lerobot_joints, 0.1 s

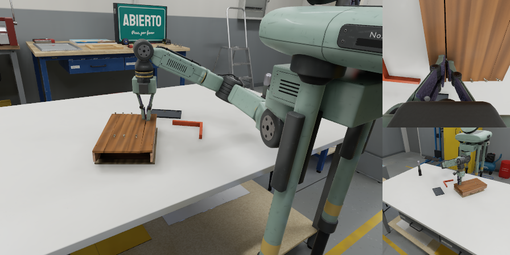R joints 22 88 -67 93 89 -115 -78, 712 190 82, -1 -3 -100, 52 86 -3, 5. Torso joints 526. Base. Camera -174 598 460, 75 -53 -40, -56 -83 5
{"j1.pos": 21.9, "j2.pos": 88.1, "j3.pos": -66.8, "j4.pos": 93.1, "j5.pos": 89.4, "j6.pos": -114.9, "j7.pos": -78.1, "grip.pos": 4, "t1.pos": 525.5, "forward.pos": 0.0, "left.pos": 0.0, "turn_left.pos": 0.0}

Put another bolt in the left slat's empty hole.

{"j1.pos": 21.8, "j2.pos": 88.1, "j3.pos": -66.8, "j4.pos": 93.1, "j5.pos": 89.3, "j6.pos": -114.8, "j7.pos": -78.0, "grip.pos": 5, "t1.pos": 525.4, "forward.pos": 0.0, "left.pos": 0.2, "turn_left.pos": 0.0}
